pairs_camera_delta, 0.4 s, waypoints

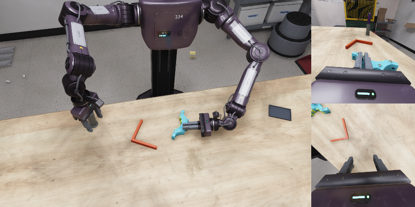R -242 74 1016, 16 66 73, -41 72 -56, 62. L 144 111 1250, -99 8 11, 1 -77 64, 6. Base. Camera 1108, 0 -62 -79

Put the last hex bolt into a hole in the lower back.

R: position x=+0 y=+0 z=+0 | L: position x=-1 y=+0 z=+2 grip=-6 | base forward=+0 left=+0 turn_left=+0.0
